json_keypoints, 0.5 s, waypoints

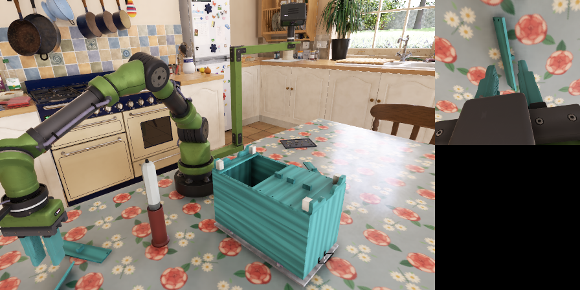R 184 -470 106, -1 -1 -100, 59 81 -2, 30. Camera 718 -415 500, -75 53 -39, 59 80 -5
{"arm": {"points": [184.5, -468.0, 225.8, 169.0, -489.7, 106.2, 198.3, -449.8, 105.4]}}

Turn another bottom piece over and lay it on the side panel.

{"arm": {"points": [182.8, -470.5, 206.3, 168.4, -491.4, 86.4, 198.5, -451.4, 86.2]}}
